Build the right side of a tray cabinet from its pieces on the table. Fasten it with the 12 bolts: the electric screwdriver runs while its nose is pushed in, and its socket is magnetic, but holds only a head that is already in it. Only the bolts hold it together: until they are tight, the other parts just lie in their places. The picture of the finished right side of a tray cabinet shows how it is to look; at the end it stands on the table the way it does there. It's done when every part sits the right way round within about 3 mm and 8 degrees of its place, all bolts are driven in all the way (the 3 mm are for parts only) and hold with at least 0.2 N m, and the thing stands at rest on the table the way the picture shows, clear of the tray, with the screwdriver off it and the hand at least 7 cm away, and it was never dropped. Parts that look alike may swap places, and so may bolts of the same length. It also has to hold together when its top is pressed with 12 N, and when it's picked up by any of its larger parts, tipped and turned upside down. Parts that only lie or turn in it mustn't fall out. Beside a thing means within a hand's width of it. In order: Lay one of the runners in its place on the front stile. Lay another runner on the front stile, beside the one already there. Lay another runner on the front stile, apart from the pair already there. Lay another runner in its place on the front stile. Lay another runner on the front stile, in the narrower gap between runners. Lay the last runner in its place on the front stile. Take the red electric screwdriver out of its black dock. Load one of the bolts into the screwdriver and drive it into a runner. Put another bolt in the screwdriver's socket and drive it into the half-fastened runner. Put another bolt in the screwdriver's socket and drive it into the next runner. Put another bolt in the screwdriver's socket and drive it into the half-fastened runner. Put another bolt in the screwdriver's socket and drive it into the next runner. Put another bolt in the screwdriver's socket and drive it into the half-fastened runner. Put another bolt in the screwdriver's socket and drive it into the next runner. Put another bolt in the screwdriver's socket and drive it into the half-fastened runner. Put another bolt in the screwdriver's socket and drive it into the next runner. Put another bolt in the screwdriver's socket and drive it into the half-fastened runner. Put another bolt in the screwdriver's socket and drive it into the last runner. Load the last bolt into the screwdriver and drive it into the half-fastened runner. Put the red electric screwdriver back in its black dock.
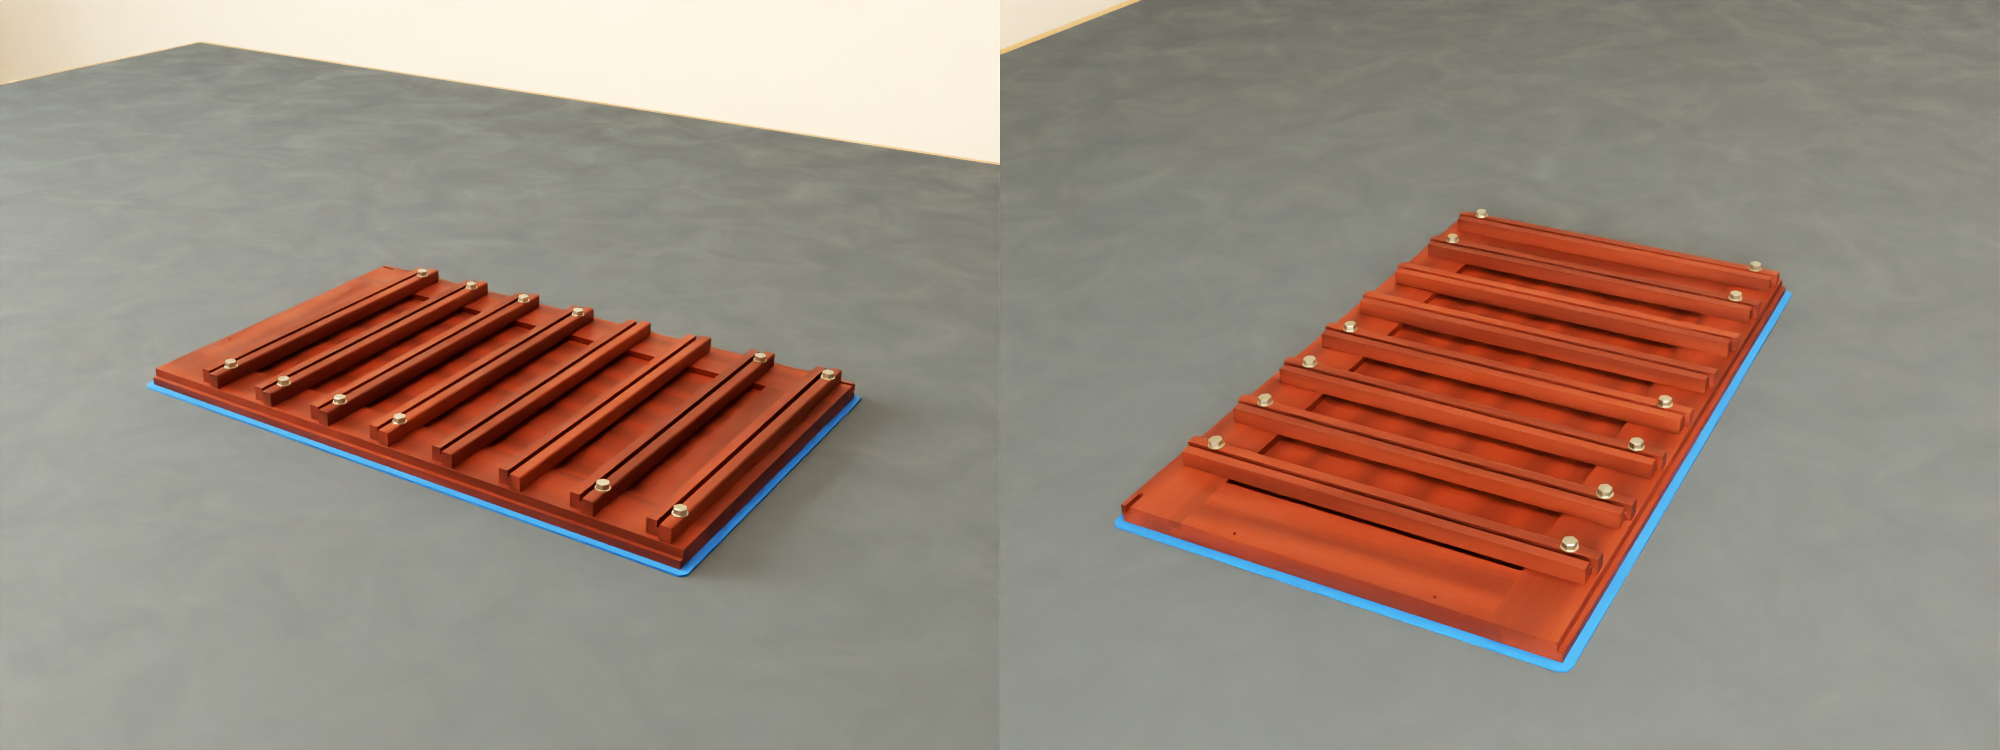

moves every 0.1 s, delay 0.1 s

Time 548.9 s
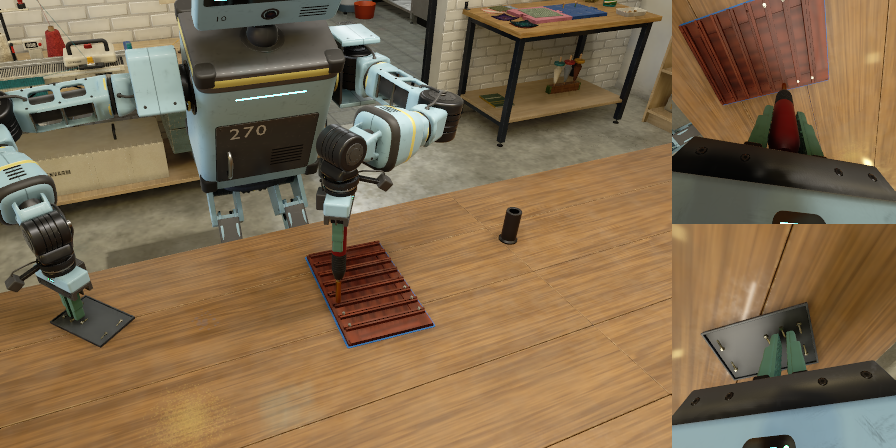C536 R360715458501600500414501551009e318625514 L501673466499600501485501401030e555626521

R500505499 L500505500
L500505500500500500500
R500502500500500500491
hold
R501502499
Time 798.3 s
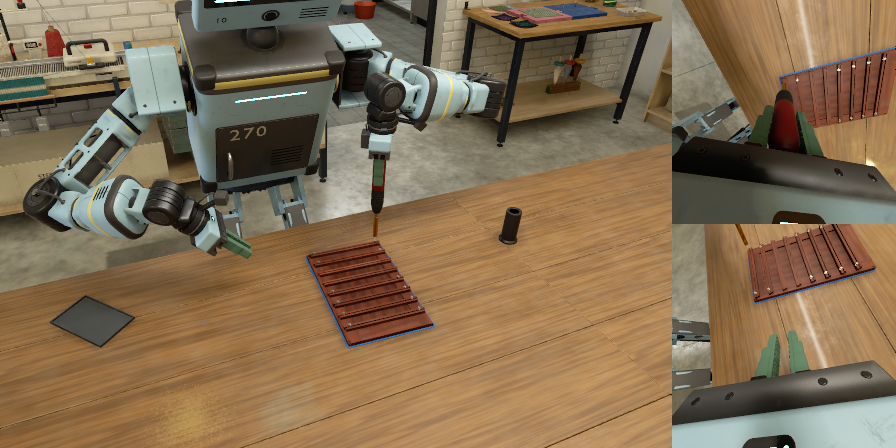C536 R451691483568570520528500404014e344670500 L525668522499600501485500401030e589630561

hold
L500500500
L500501500
hold
L500500500
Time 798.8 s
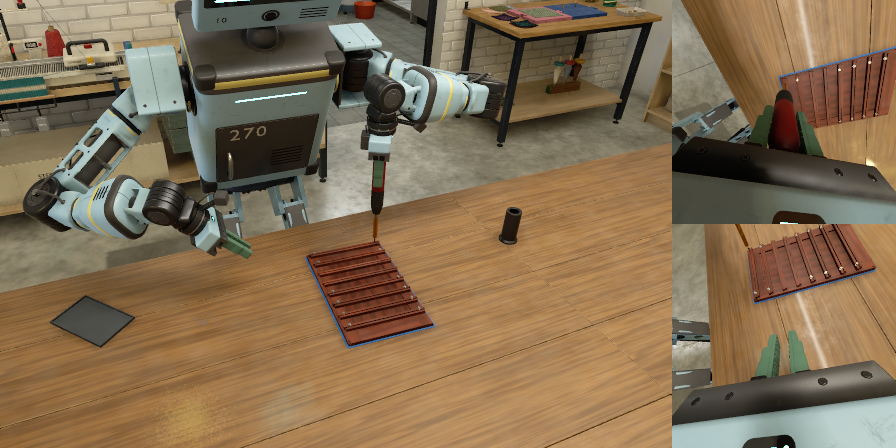C536 R451691483568570520528500404014e344670500 L525669522499600501485500401030e589631561

L500501500
hold
L500502501
L500503501
L500502500
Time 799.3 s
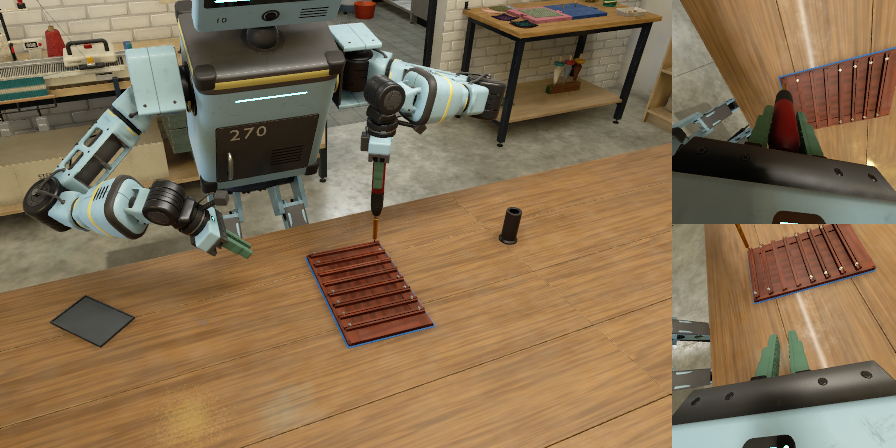C536 R451691483568570520528500404014e344670500 L525670522499600501485500401030e590632562

L500501500
L499502500
L499502500
L500499500
hold
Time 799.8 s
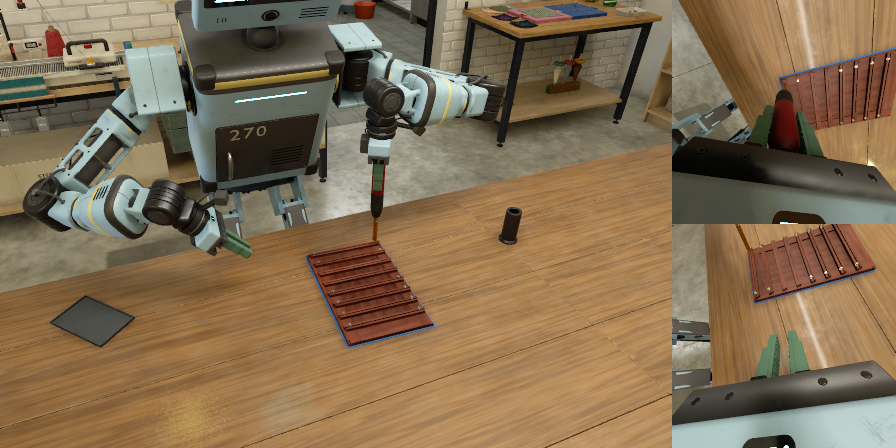C536 R451691483568570519528499404014e344670500 L525671522499600500485500401030e589632561

hold
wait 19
L500501500
L500503500
L500505500
hold
